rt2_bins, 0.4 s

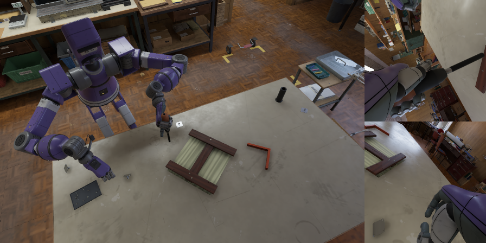R 557 -209 173, 0 -1 -100, 94 34 -1, 5, tips 18 33 106, 18 61 108, 6 44 74, -10 40 66. L 626 154 310, 86 39 -34, -38 92 10, 0, tips 66 -96 78, 21 -30 73, 5 -26 65, -11 -25 60. Base. Camera 1137 -133 1119, -52 33 -79, 59 80 -5

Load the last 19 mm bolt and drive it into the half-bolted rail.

0 128 128 128 127 128 128 243 128 128 128 128 128 128 128 128 128 128 128 128 128 128 128 128 128 128 255 128 128 128 128 128 128 128 128 128 128 128 128 118 91 128
